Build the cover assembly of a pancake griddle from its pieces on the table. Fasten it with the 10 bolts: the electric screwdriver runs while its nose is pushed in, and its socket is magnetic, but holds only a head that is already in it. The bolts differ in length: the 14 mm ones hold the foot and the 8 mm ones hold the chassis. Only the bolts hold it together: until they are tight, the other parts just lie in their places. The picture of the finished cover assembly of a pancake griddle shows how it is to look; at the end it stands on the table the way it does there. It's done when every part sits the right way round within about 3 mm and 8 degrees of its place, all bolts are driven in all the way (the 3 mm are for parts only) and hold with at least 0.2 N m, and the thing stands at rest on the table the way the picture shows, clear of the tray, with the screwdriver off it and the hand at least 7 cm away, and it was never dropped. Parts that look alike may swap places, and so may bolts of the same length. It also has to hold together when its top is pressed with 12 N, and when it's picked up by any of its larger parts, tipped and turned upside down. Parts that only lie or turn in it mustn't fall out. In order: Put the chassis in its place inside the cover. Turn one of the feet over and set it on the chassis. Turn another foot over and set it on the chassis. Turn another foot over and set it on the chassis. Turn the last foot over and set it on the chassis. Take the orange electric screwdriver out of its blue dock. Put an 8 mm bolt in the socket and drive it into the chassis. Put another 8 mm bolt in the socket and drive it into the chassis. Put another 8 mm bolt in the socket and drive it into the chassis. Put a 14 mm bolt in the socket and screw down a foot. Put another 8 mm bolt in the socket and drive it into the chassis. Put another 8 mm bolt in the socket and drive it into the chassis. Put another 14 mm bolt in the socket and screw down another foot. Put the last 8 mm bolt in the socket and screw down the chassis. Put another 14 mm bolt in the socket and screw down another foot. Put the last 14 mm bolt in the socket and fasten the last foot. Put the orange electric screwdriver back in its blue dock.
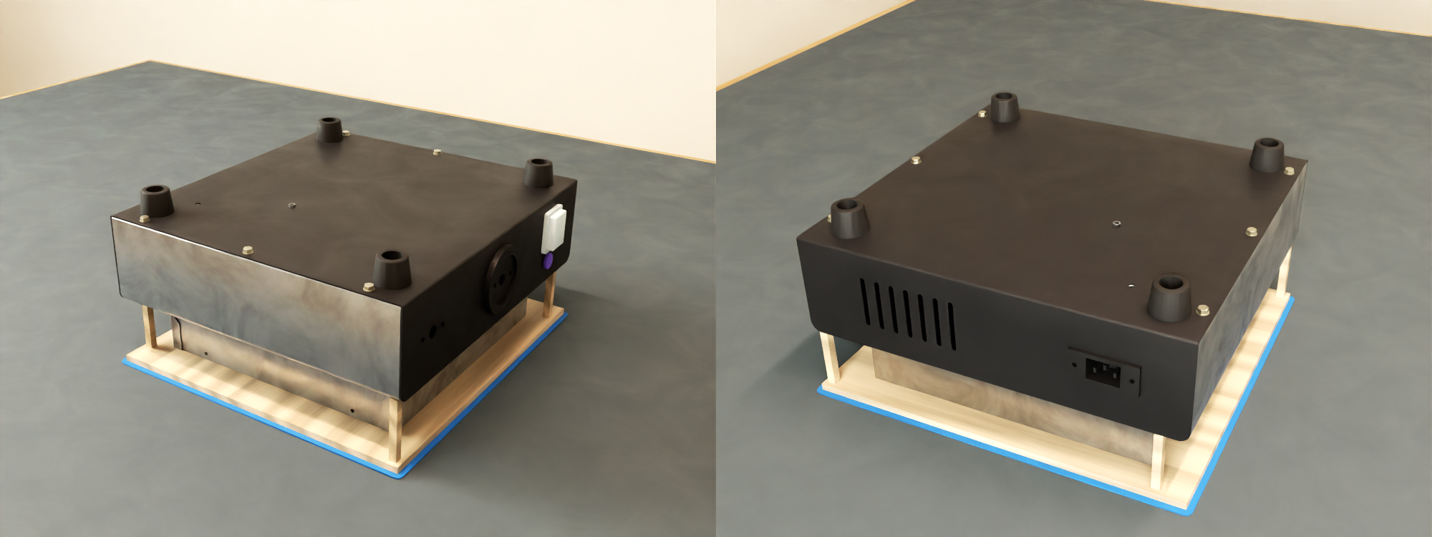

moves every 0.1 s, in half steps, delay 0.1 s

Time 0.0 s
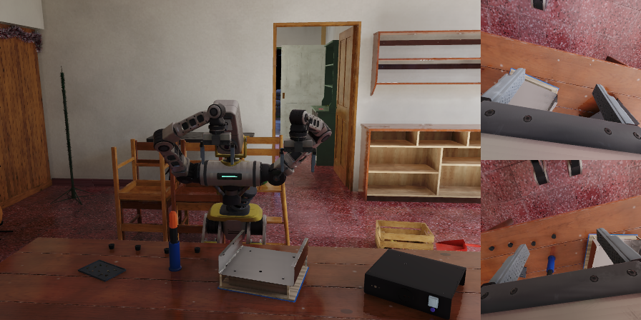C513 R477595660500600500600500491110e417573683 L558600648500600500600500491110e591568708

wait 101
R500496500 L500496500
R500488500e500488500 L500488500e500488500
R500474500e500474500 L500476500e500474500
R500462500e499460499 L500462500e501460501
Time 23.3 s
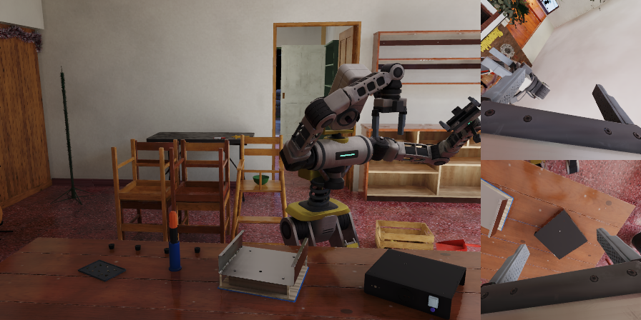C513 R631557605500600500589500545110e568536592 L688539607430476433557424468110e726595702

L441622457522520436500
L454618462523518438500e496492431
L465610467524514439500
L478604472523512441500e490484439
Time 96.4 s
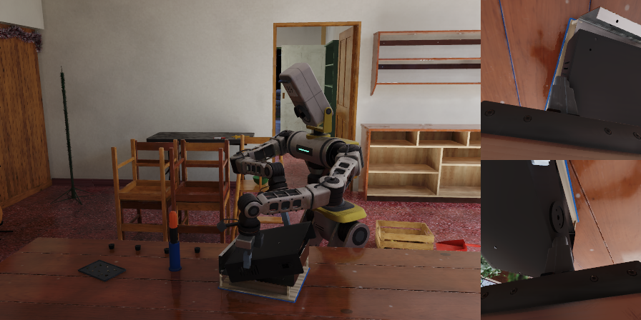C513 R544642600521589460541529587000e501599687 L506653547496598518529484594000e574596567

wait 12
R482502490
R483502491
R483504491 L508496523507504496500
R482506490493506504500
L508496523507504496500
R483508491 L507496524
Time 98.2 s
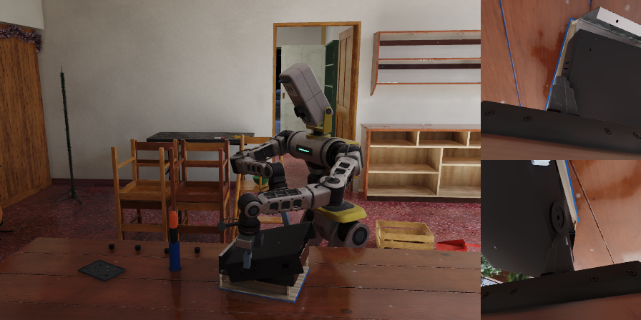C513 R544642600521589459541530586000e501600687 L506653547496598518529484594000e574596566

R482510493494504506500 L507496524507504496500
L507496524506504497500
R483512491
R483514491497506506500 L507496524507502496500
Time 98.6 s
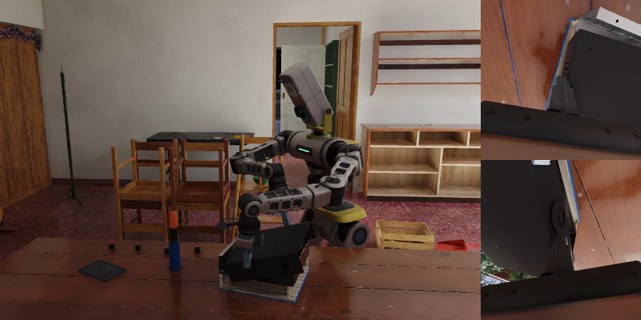C513 R544642600521588457540533586000e500600688 L506653547496599516530486594000e575597566

R483514494 L507496524507502496500
R483516494
hold
hold
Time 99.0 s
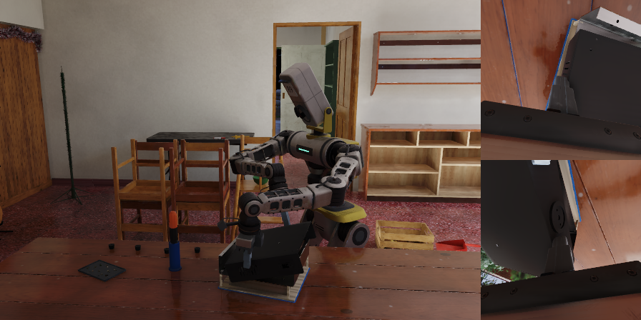C513 R544642600520587456541534585000e500600688 L506653547495599515529487595000e575597566

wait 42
R482512493
R482508493 L508496523510504496500
R483506491501506504500 L508496523511504494500
R482502490503506503500 L507496524511504494500
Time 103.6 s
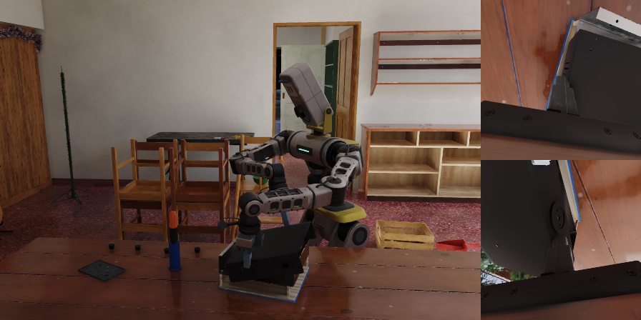C513 R544642600520587456541533585000e500600688 L506653547495599516529486595000e575597566

R482498490503504503500 L507496524511504494500
R482496490501504504500 L507496524511504494500
R482494490 L507496524511504494500
R480492489499506504500
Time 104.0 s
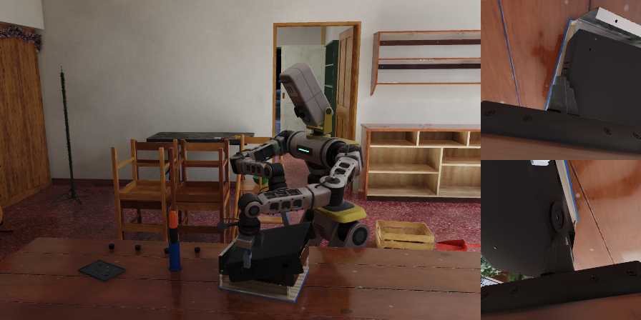C513 R544642600522589460541529587000e501600687 L506653547496598518529483594000e574597566

L508496523509504494500
hold
hold
hold
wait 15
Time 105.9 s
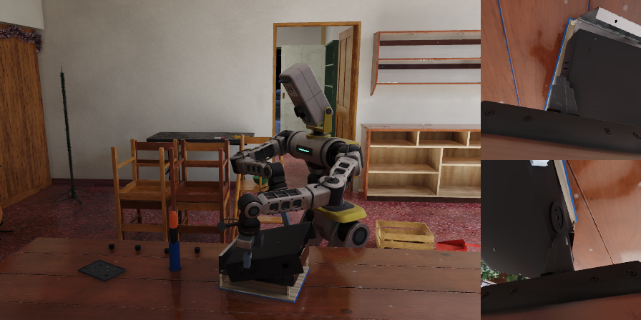C513 R544642600522590462541527587000e501599686 L506653547496598519529483594000e573596567

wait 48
R482494487 L510496524
R480494486491506506500
R479496484 L511494526
R477498483 L513494527
R476498481 L513494530
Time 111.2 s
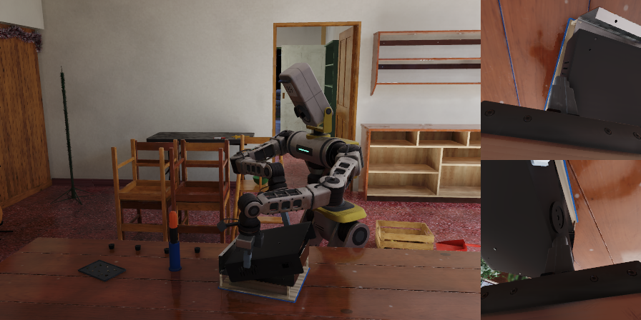C513 R544642600522590461541528587000e501599686 L506653547496598519529483594000e574596566

R476500481491506506500 L513496530507504496500
R475502483490506507500 L514496531
R475504483 L514496531509506494500
R475508483490508507500 L514496531509506494500
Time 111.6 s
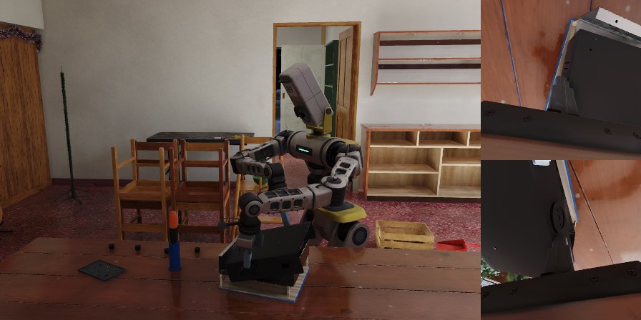C513 R544642600522589460540529587000e501599687 L506653547495599516529486595000e575597566

R476510484490508507500
R476512484490508507500 L515496533509504494500
R476514484 L515496533509504494500
R475514486493508507500 L514496531509504494500
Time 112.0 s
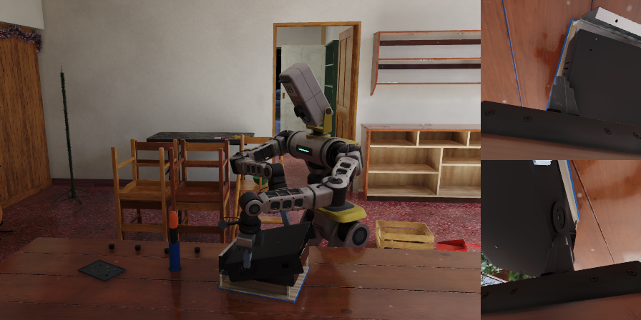C513 R544642600521588457540532586000e500600688 L506653547495599514529488595000e576597565

R476518487493508507500 L514496531509504494500
R476520487493506507500
R477522486 L514496531509506494500
R477524486496508507500
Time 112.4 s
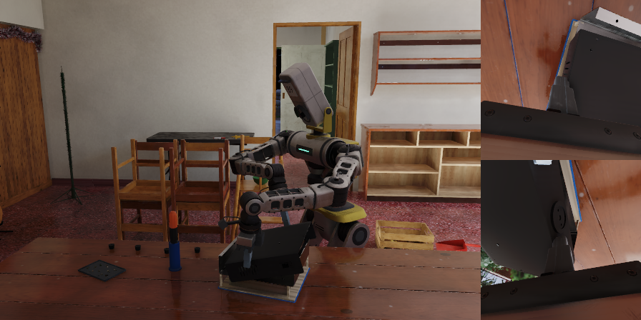C513 R544642600521587455540535585000e500601689 L506653547494599513529490595000e577597565

hold
hold
hold
hold
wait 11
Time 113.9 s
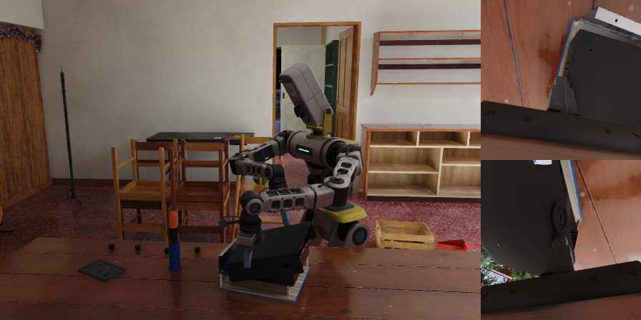C513 R544642600520586453540536584000e500601689 L506653547494599512530490595000e577597565

hold
hold
hold
L514498526
hold
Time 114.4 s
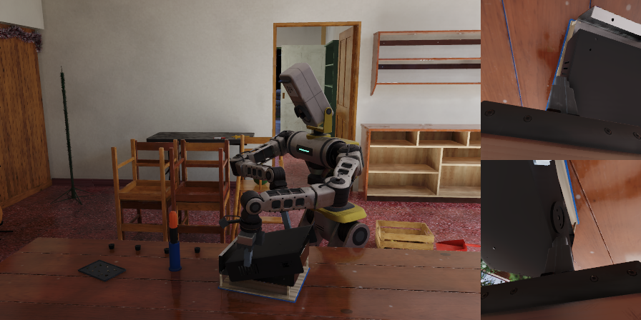C513 R545645600521587456540534585000e500602689 L506652548493599513530490595000e578597565

R469496480493508507500
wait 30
R468494481493508507500
R468490481494508506500 L513500521511502492500
R468486481497508506500 L513500521514502492500
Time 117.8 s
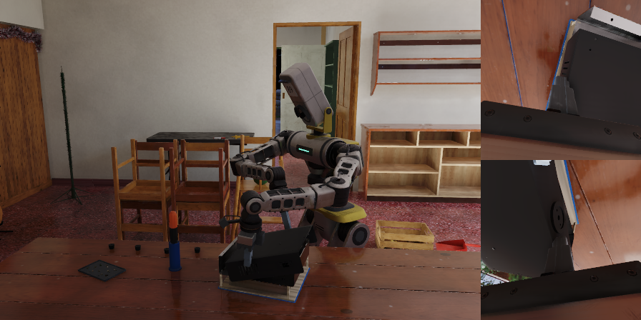C513 R545645600521588457540533586000e500602688 L506652547493599513530490595000e578597565

R469486480 L511500523514504492500
R470486481497508506500 L511500523514504492500
R472486483497508506500 L511500523
R472486483499508507500 L511498523511504492500
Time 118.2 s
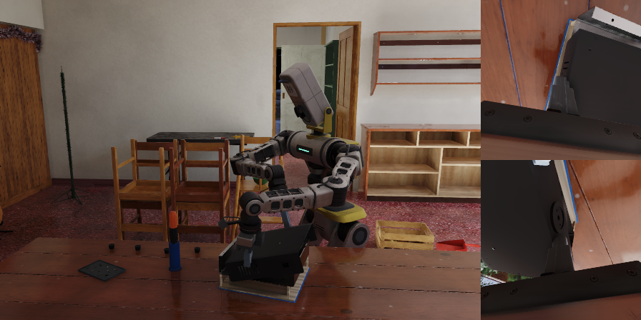C513 R545643600522589459540530587000e501601687 L506652547495598517530486594000e576597566

R473488484 L508500523514504492500
R475488486496508507500
R475488486497508506500 L507500524511504492500
R476486484 L506500523511504492500
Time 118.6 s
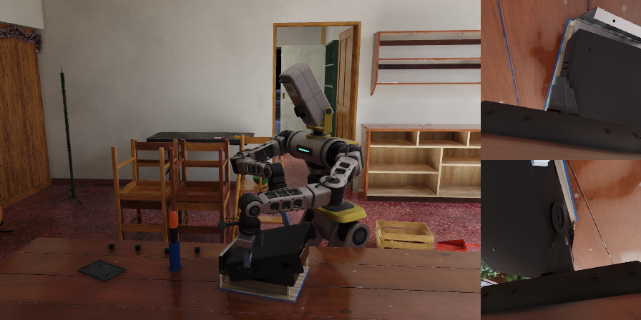C513 R544642600522590462541527587000e501600686 L506652547496598520529483594000e574596566

R477484486494506506500
R477482486494506506500 L504498521510504493500
R477482486494506506500 L504498521511506494500
R477480486494506506500
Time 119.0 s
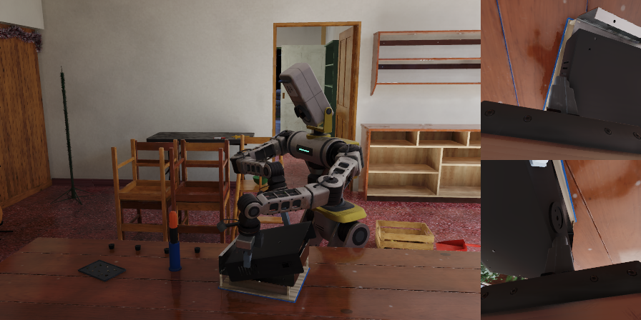C513 R544641600523591464541524588000e502599686 L506652547497598522529480594000e572596567

L504500521509504494500
hold
R479484487
L503500523
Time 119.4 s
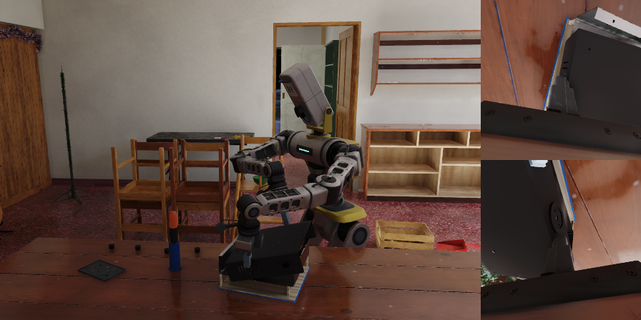C513 R544641600523591465541523588000e502598685 L506652547497597523530478593000e571596568

hold
hold
hold
hold
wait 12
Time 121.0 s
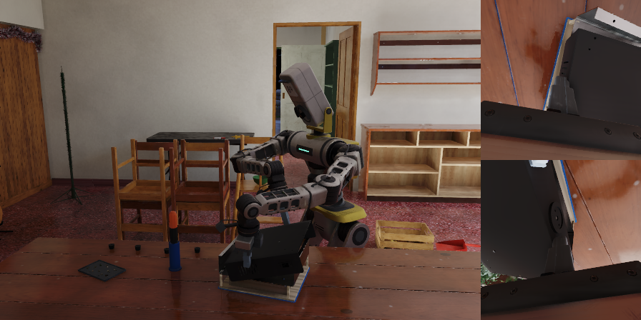C513 R544640600522591465542524588000e502598685 L506652547498597523530479593000e570596568

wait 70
R482490487
R483492489490504504500 L506500523506502497500
R483496489489504506500 L507500521
R483498489489506506500 L507500521503504497500
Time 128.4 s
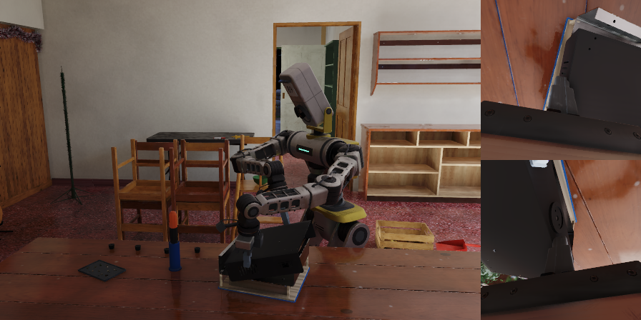C513 R544641600522591464541524588000e502598685 L506652547498597523529479593000e571596568

R484502490489506506500 L507500521
R486504491489504506500 L507502521503504497500
R489506491491504506500
R490506493 L506502520
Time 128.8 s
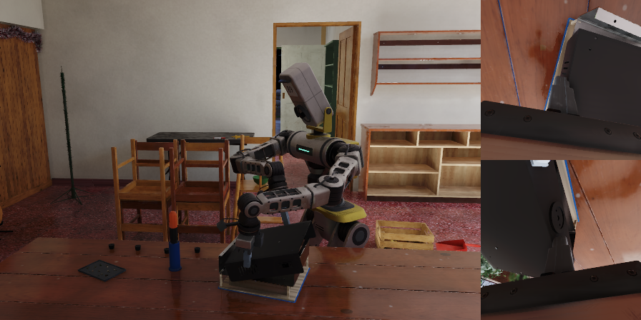C513 R544641600521589460541529586000e501599687 L506652547496598519530483594000e573596567

R493506493
R497504494 L506502517
R500504497 L504502516
R503504497 L503502514
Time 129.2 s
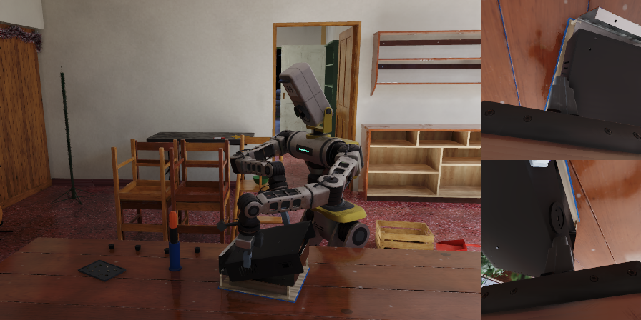C513 R544641600520589459542530586000e501599687 L506652547497598519530482594000e573596567

R503500503
R504496507501500501500 L504500513
R500486506507498501500
R496476504511498500500
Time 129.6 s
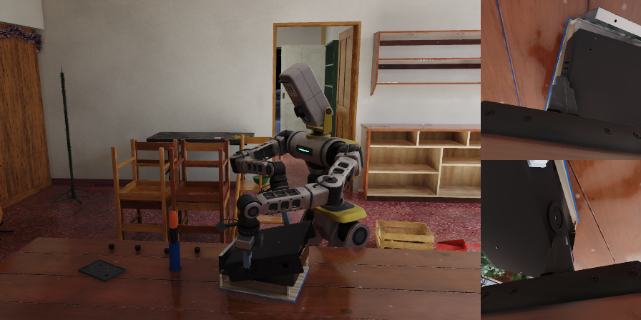C513 R544641601519589459542530586000e500599687 L506653546497598521530481593000e572596567

R493474499513498499500
R494478491511498500500
R494488483
R496496476
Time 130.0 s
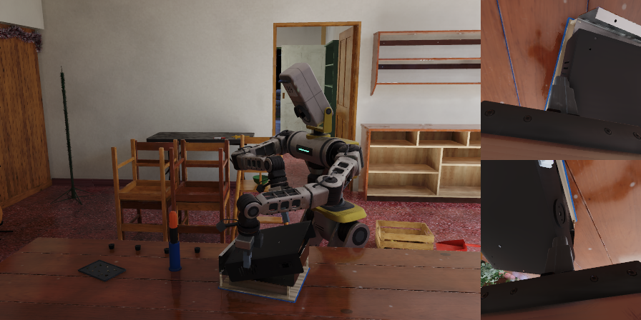C513 R543636600519593468541522588000e502595684 L506653546497598521530481593000e572596567

R496502476500500500500
R497502483
R497506492
R500508497
